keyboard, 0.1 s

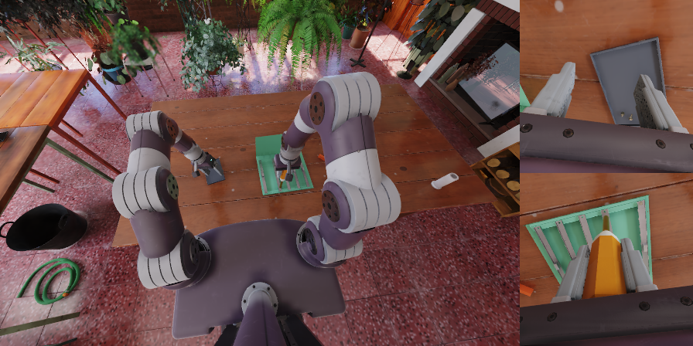R 104 657 372, -1 100 1, -99 -1 -12, 34. L -231 762 441, 30 95 -2, -94 30 16, 70. Base. Camera 1590, 0 87 50, 100 0 0

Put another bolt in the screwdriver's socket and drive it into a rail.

R> x9 L> a7 r1 w8 i2 e9 j1
